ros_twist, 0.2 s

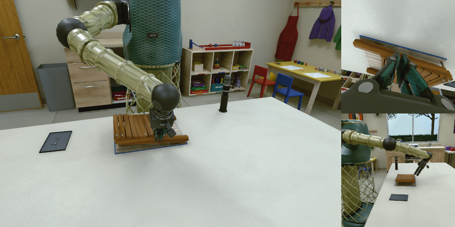R 766 16 78, -50 -9 -86, 16 -99 1, 6. Base. Camera 1463 4 517, -89 8 -45, 8 100 2

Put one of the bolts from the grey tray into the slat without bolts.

twist: {linear: {x: 0.001, y: 0.001, z: -0.009}, angular: {x: 0.00, y: 0.00, z: 0.00}}
gripper: {position: 0.000}
cmd_vel: {linear: {x: 0.000, y: 0.000}, angular: {z: 0.00}}
